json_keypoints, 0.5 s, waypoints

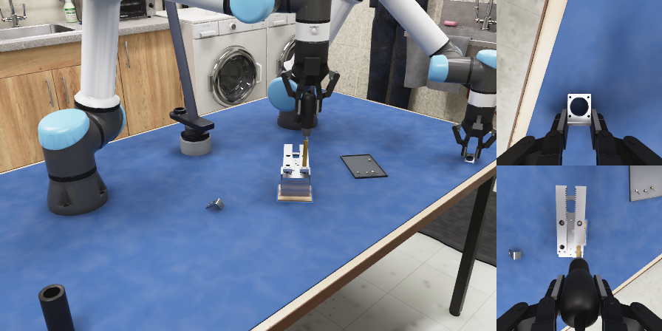R 454 17 258, 0 -1 -100, 71 71 -1, 35. L 635 571 28, 0 0 -100, -93 -37 0, 25. Camera 1119 -760 592, -68 59 -44, 66 75 -1
{"right": {"points": [454.5, 17.6, 378.5, 434.9, -2.4, 258.6, 473.4, 36.2, 258.3]}, "left": {"points": [634.8, 571.2, 148.3, 614.1, 562.8, 28.3, 655.7, 579.4, 28.3]}}

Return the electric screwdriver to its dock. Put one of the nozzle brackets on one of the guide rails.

{"right": {"points": [454.4, 17.7, 371.9, 438.2, 1.2, 252.0, 469.9, 32.9, 251.7]}, "left": {"points": [634.6, 571.2, 148.4, 625.4, 567.6, 28.4, 644.0, 575.0, 28.4]}}
